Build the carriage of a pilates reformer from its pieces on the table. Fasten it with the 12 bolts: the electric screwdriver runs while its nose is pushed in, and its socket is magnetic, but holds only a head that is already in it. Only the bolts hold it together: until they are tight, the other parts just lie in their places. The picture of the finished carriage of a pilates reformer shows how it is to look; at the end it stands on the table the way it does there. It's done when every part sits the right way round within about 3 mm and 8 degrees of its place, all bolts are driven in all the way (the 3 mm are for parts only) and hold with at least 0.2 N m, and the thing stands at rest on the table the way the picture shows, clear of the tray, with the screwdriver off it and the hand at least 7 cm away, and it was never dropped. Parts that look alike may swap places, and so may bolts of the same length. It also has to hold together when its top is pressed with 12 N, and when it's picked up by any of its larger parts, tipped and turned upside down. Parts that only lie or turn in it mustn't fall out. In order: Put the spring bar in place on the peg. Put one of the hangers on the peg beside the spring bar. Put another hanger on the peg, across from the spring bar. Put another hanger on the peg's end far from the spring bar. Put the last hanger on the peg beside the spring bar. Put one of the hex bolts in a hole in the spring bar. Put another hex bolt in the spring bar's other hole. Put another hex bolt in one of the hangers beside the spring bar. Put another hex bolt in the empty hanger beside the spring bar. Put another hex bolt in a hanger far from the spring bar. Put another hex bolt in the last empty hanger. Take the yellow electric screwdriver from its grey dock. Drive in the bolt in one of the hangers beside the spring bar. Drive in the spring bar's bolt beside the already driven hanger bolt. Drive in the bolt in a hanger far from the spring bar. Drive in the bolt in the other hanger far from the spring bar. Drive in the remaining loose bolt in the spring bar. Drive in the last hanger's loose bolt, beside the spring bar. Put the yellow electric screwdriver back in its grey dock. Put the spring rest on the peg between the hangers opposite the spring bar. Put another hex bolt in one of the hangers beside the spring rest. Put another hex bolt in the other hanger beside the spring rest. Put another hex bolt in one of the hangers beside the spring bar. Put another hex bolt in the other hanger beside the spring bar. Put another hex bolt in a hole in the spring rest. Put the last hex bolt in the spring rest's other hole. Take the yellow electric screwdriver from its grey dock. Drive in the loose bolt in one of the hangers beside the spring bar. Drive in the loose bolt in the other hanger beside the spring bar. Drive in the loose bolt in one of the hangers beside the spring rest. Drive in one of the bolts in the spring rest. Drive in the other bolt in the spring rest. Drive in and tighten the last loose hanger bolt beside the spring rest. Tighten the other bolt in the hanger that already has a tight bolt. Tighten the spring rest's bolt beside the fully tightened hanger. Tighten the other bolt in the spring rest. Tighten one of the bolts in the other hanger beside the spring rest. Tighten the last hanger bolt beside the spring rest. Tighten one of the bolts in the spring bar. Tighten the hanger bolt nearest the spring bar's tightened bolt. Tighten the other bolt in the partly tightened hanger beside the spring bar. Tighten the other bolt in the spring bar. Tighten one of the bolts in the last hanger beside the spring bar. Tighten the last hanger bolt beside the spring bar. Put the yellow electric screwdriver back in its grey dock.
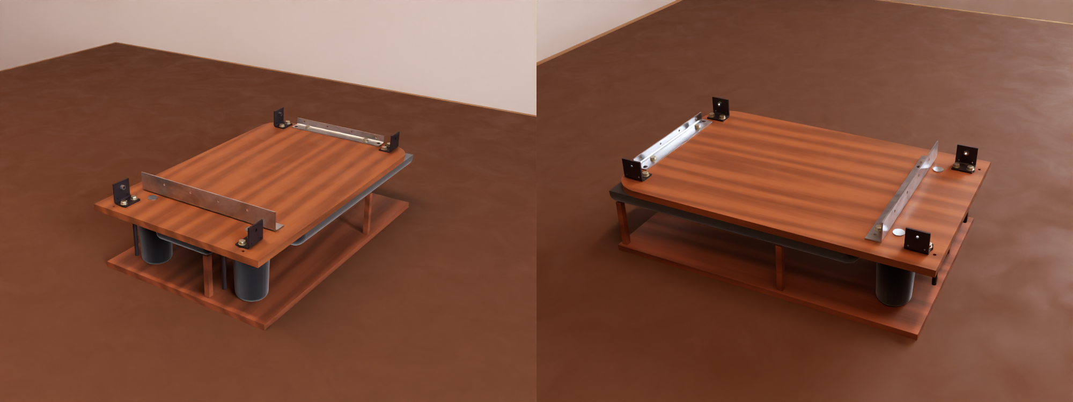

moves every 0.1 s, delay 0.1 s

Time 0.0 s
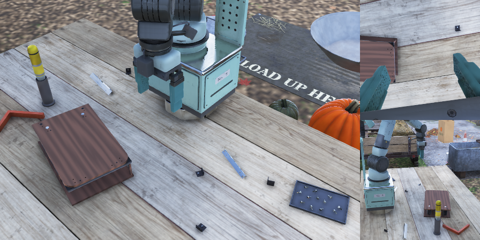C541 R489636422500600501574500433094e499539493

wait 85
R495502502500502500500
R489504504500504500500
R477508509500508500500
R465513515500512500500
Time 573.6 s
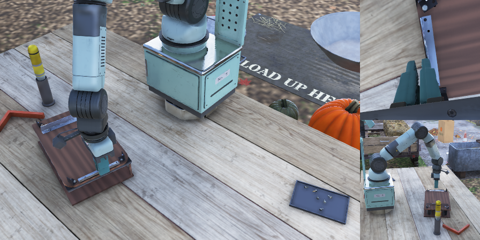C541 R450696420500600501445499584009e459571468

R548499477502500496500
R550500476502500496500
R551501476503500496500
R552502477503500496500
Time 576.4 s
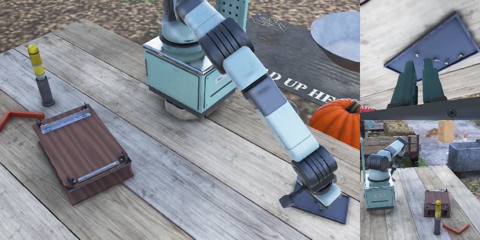C541 R595710404535590525444499583014e527612440

hold
hold
R499500500
hold
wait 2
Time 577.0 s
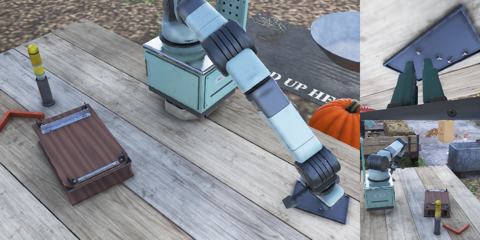C541 R597711405536590525444499583014e529614440

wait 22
R501503501
R502507501500501500500
R503511502
R502512502500501500500
R502511501
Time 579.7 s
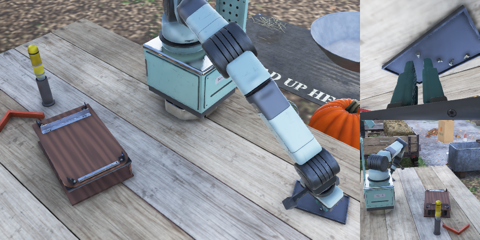C541 R597714405536590524445499584014e530616440

R501508500500501499486
R500504500
R500501500500500500500
hold
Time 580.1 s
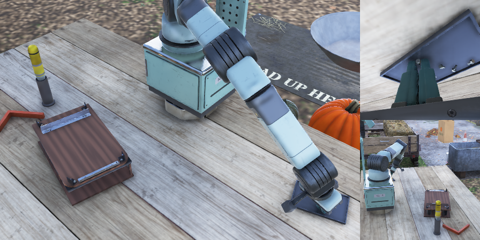C541 R598717405537590524446500584007e530618440

hold
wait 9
R499498500
R498495500500501501500
R490490499501506503500
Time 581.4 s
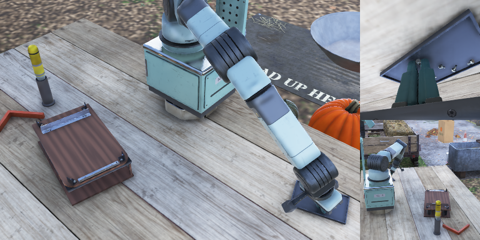C541 R598717406536590524446499584006e530618440

R480486498503512506500
R466485497505519509500
R456487498506524512500
R449487499507528514500
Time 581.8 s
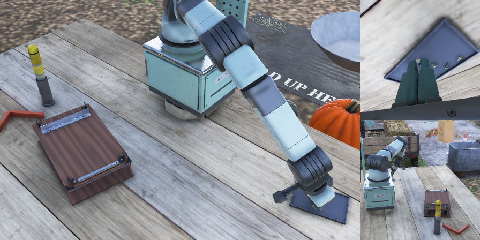C541 R590712405533592522460493591006e526609440

R448488500506530514500
R449488502505530514500
R449488505505530514500
R448488507504530513500
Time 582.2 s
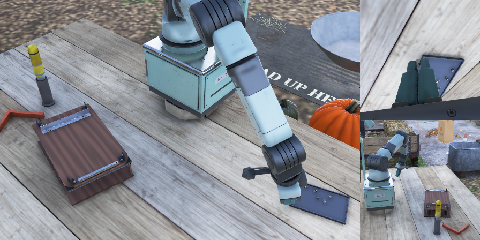C541 R569707405523596518503481598006e521595443

R448489508503531513500
R447489510502532513500
R448489512501531512500
R447490513500531512500
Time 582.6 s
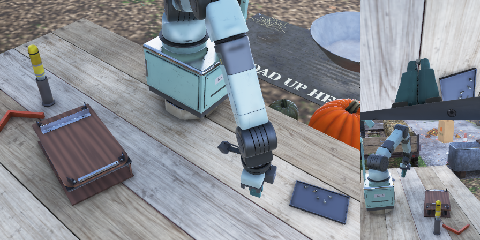C541 R548703408512598514548482586006e519582448

R448491514499531512500
R450492516498531511500
R450492517497532511500
R450492518497532510500
